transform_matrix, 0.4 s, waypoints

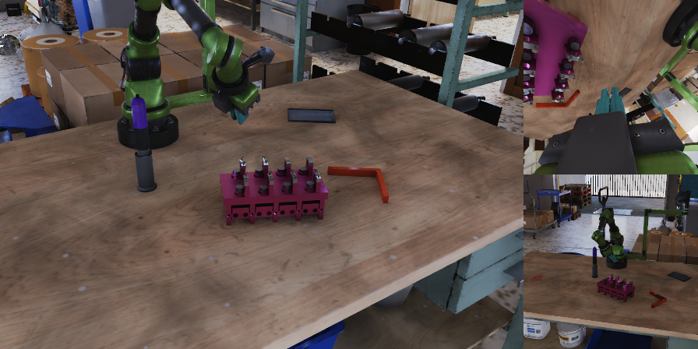R 398 62 200, -44 41 -80, -88 -34 31, 6. Camera 1270 -463 631, -72 49 -49, 55 84 2
matrix: 0.146 -0.885 -0.442 0.398 -0.844 -0.345 0.412 0.062 -0.517 0.313 -0.797 0.200; gripper: 0.006

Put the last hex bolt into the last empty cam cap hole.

matrix: -0.005 -1.000 -0.020 0.488 -0.766 -0.009 0.643 0.009 -0.643 0.019 -0.765 0.173; gripper: 0.000
